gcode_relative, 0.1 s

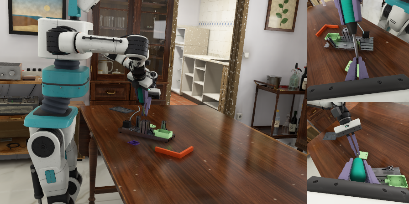R 411 131 943, 16 59 -79, 77 -58 -28, 37. L 434 218 840, -18 -68 -71, -97 26 0, 7. Base. Camera 319 -1539 1292, 9 97 -21, 99 -8 7

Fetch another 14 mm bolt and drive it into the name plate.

T1 G91 G1 X-0.4 Y-0.3 Z0.6 A0.0 B0.0 C0.0 S0.4
T2 G91 G1 X0.1 Y0.3 Z0.2 A0.0 B0.0 C0.0 S16.6
